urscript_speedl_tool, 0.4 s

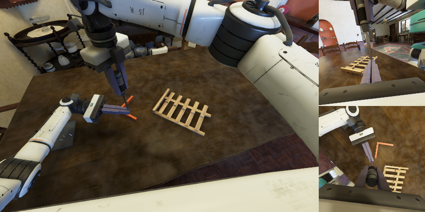R -141 313 320, 0 100 0, 51 0 86, 29. L -151 460 320, 99 11 -4, -4 0 -100, 2. Base. Head -7 53. Camera 595, 0 80 61, 100 0 0

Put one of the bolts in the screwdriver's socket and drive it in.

speedl(in_tool([0.000, 0.000, 0.000, 0.00, 0.00, -0.20]), a=5) # right
rq_move(255) # right
speedl(in_tool([0.000, 0.000, 0.000, 0.00, 0.00, 0.00]), a=5) # left
rq_move(255) # left
set_base([0.000, 0.000, 0.000])
set_head([0.00, 0.00])
